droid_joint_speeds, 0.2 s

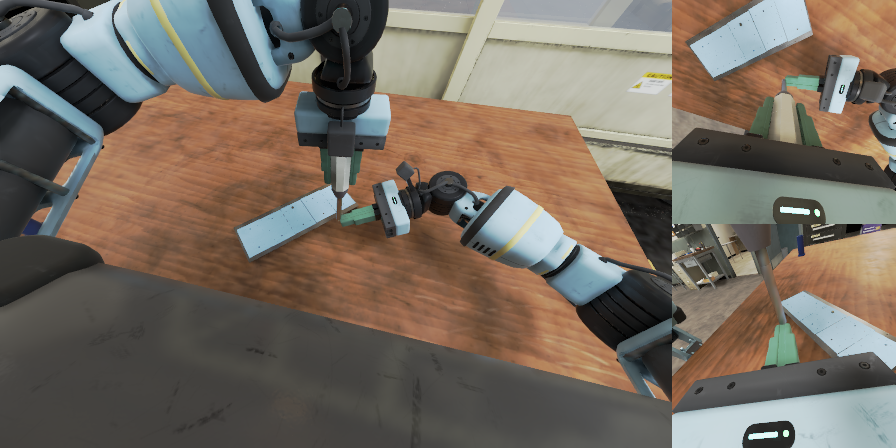R joints 87 26 -76 85 -44 56 -85, 454 53 850, -36 90 -25, 93 37 0, 0. L joints 124 24 -79 106 -82 102 93, 450 67 986, 0 1 -100, 17 -99 -1, 30. Torso joints 370. Base. Camera 194 15 1257, 51 12 -85, 22 -97 0

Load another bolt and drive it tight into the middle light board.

[0.00, 0.00, 0.00, 0.00, 0.00, 0.00, 0.00, 1.00, 0.00, 0.00, 0.00, 0.00, 0.00, 0.00, 0.00, 0.87, 0.000, 0.000, 0.000, 0.00]
